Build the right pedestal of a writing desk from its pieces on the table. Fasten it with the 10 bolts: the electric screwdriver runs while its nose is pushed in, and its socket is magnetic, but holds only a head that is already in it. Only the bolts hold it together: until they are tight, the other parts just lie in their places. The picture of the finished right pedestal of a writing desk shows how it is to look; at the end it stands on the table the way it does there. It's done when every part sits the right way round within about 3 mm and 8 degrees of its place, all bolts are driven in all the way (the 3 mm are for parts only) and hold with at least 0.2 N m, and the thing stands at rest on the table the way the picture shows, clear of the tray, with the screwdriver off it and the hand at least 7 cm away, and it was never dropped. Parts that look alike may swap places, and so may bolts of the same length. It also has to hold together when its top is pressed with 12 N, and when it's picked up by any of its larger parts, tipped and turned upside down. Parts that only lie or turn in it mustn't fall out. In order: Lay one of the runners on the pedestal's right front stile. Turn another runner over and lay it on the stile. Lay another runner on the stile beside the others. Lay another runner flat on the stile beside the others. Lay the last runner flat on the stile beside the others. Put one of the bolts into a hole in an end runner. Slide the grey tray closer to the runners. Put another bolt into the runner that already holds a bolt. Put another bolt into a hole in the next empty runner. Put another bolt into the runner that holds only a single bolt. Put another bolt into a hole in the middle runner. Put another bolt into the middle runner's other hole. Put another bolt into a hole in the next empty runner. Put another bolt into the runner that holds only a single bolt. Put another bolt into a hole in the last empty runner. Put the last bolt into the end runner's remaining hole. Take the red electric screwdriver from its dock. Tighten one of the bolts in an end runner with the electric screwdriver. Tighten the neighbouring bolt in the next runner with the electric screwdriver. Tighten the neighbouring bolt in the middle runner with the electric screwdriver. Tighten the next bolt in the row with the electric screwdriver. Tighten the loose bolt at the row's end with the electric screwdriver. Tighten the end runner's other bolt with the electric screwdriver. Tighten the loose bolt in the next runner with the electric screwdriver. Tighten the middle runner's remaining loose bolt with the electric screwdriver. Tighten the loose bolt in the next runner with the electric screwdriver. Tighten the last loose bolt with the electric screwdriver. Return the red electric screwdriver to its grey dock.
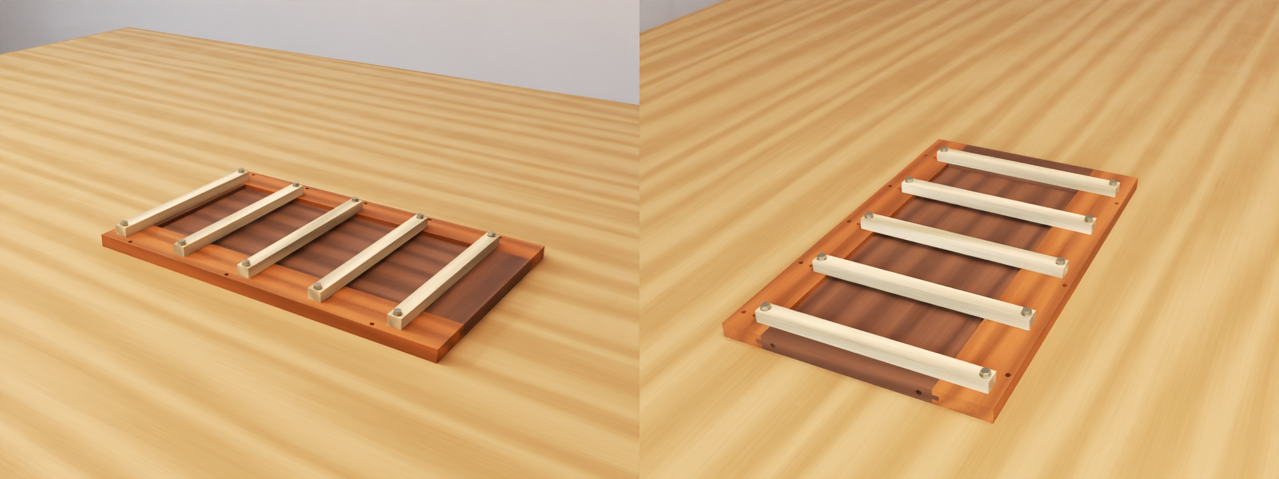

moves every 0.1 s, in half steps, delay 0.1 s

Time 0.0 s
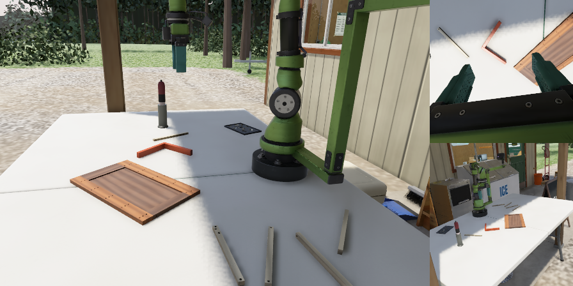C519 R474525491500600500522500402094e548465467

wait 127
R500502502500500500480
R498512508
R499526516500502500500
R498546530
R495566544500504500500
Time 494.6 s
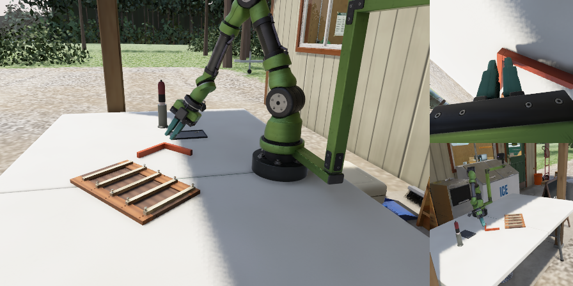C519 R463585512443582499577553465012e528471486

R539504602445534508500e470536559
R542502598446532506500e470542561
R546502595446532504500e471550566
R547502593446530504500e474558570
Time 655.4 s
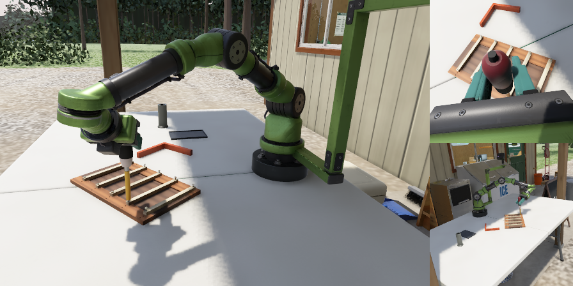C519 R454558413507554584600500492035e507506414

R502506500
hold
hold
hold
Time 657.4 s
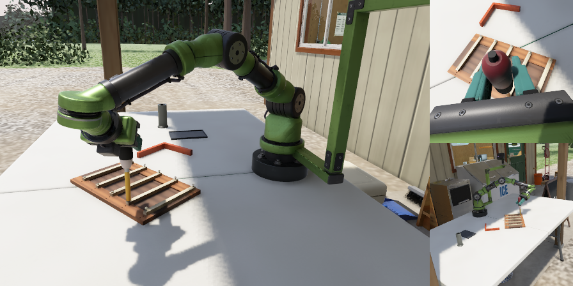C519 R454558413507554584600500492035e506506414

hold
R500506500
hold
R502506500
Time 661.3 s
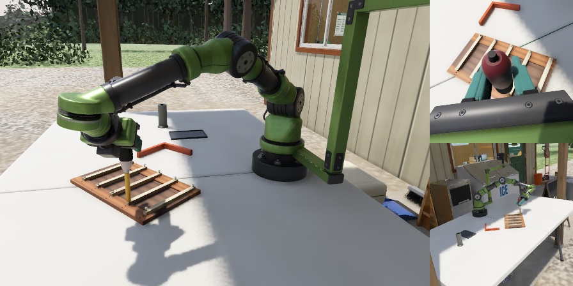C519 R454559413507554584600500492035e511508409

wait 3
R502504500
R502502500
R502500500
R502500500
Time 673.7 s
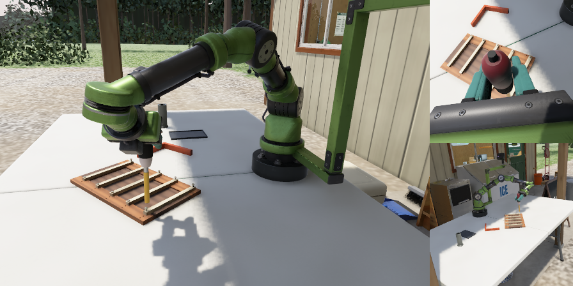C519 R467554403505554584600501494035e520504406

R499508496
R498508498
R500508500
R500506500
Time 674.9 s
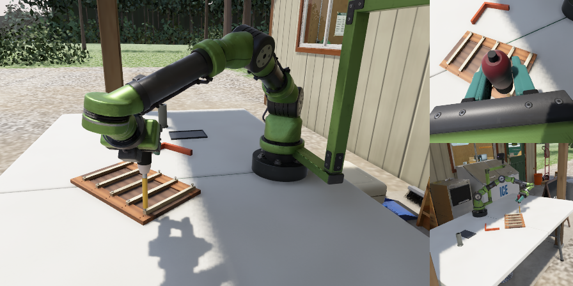C519 R466557403504554584600501494035e519505406

R504508499
hold
hold
R505506497
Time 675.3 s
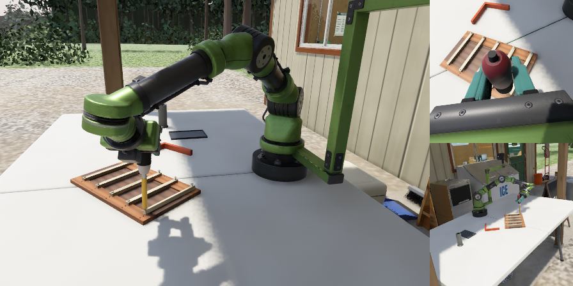C519 R466557403504553585600502494035e519506406

hold
hold
hold
R505506497
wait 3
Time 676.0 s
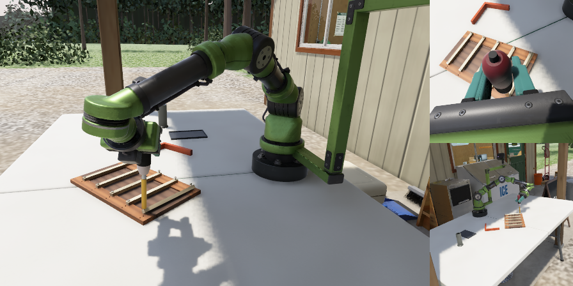C519 R466558403504553585600502494035e519506405

hold
R504506499
hold
R505506497
R505506497
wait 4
R505508497
hold
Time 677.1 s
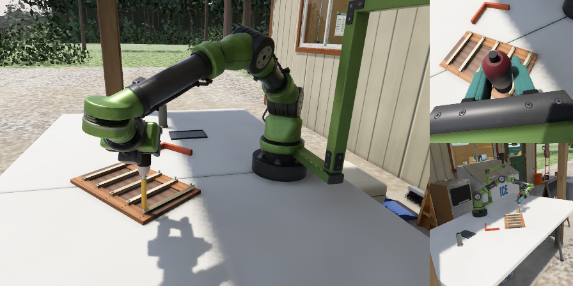C519 R466558403504553585600502494035e519506405

hold
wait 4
R504508499
hold
hold
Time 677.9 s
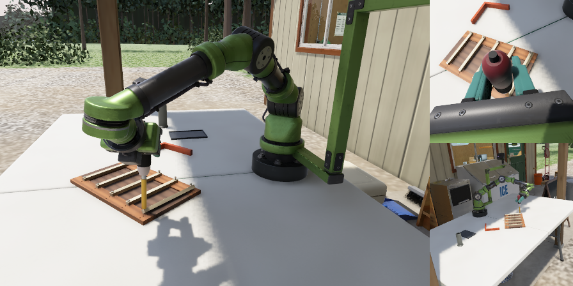C519 R466558403504553585600502494035e518506405

hold
R505508497
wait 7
R505510497
hold
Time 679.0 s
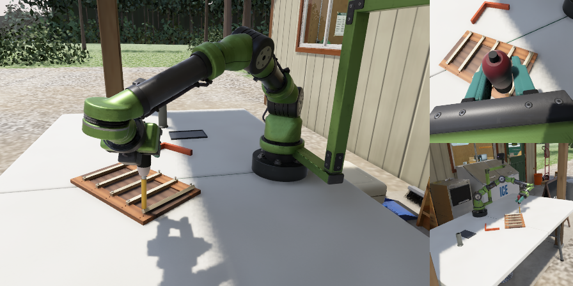C519 R466558403504553585600502494035e518506405

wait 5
R504510499
hold
hold
R500500500500500500500
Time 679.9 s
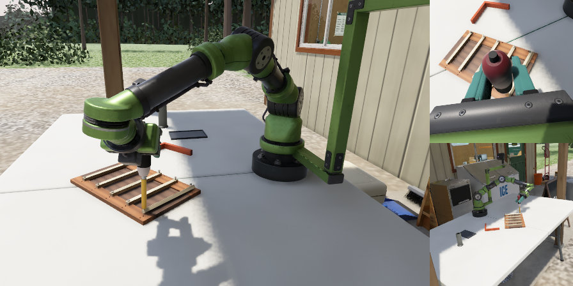C519 R466558403504553585600502494035e518506406

hold
R500502500
hold
hold
hold
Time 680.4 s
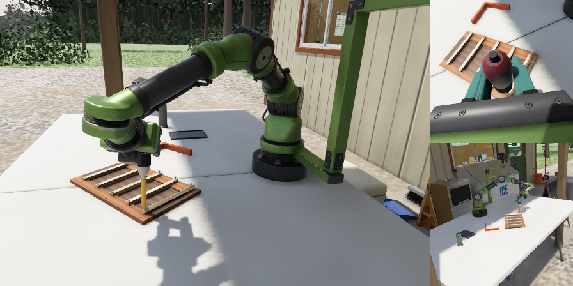C519 R466558403504553585600502494035e518506405

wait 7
R500502500
R502500500
R504496499498500498500
R507496497
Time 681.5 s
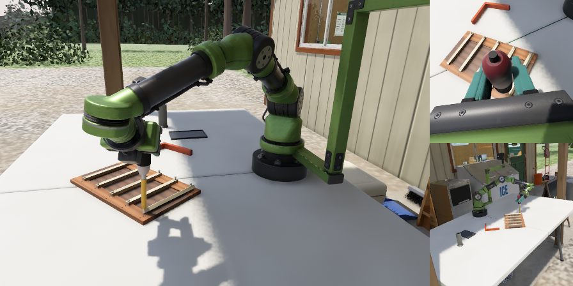C519 R466557403504553585600502494035e519506405

hold
R502500498496502497500
hold
R502500498498500498500
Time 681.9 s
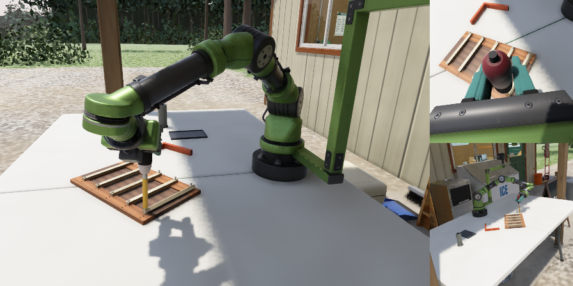C519 R467557403505553584600501493035e519506406

hold
hold
hold
hold
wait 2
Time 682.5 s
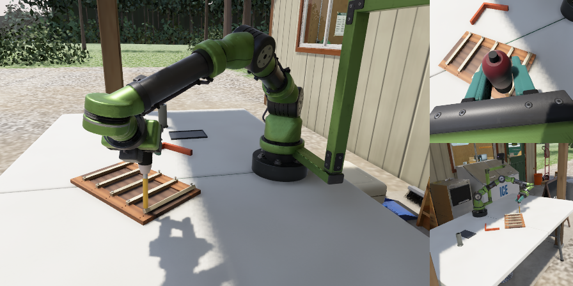C519 R467557403505553585600501494035e519506406

hold
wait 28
R503500496
R505500493496500497500
hold
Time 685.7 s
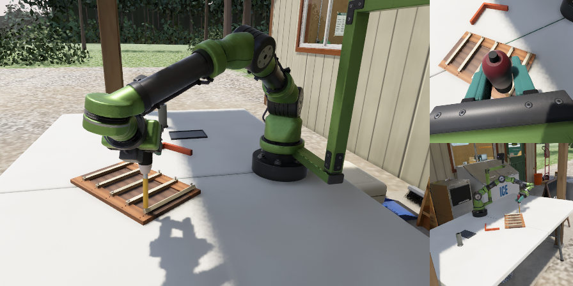C519 R467557402505553585600501494035e519506405

hold
hold
hold
R500504500
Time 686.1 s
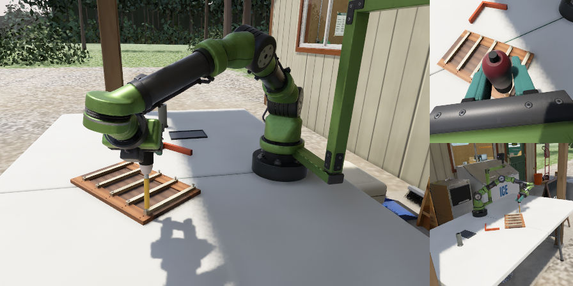C519 R468557402505554584600500494035e519505405

R500506500
R500508502
R498508502
hold
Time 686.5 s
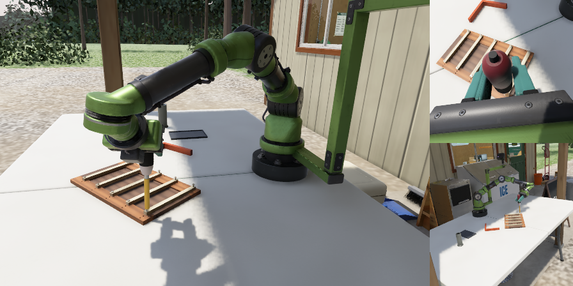C519 R468557401505555584600500494035e519505405

R500506502
R501508504
hold
hold
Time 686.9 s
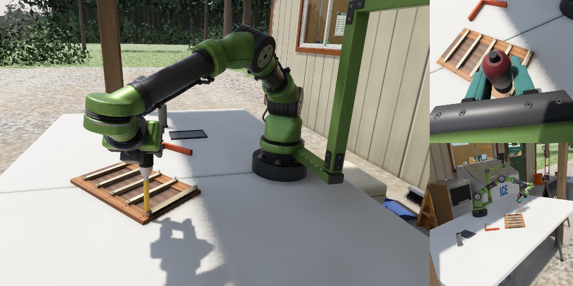C519 R468558401505555584600500494035e519506406

hold
R500504502
hold
hold
R502504502
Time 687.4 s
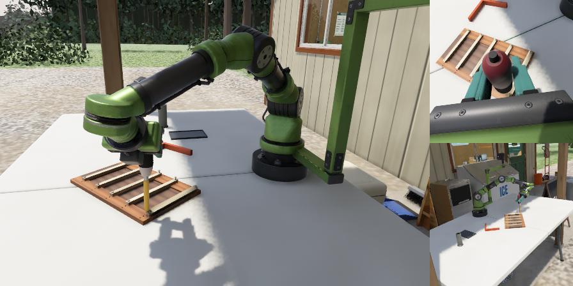C519 R468558401505555584600500494035e519506405

hold
hold
R500506502
hold
hold
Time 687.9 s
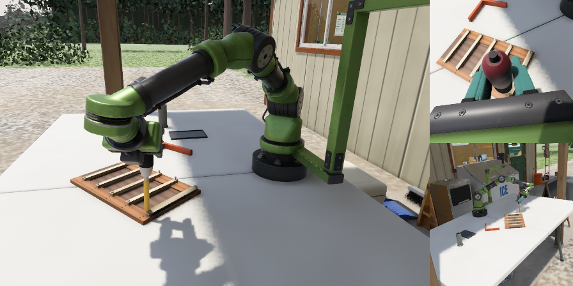C519 R468558401505555584600500494035e519506405

hold
hold
hold
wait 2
R500506502
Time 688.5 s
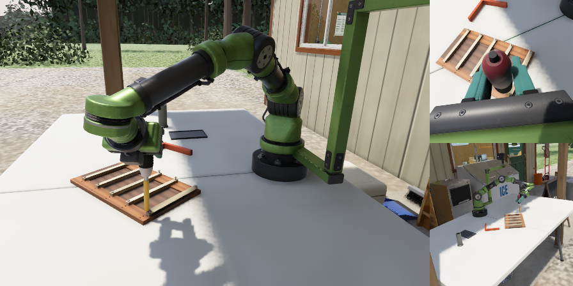C519 R468558401505555584600500494035e519506405

hold
hold
hold
R502506502
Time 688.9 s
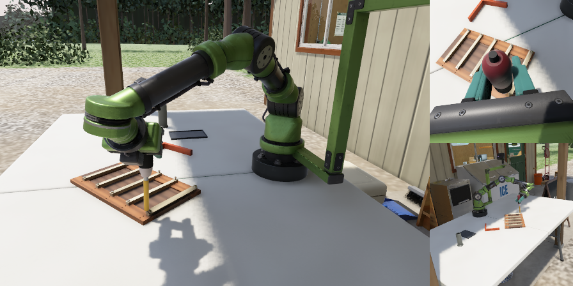C519 R467558402505555584600500494035e519506405

hold
hold
hold
R502506500
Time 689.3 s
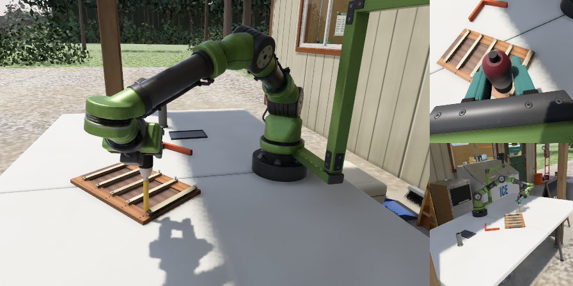C519 R468558402505555584600501494035e519506405

hold
hold
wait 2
R502508502
hold
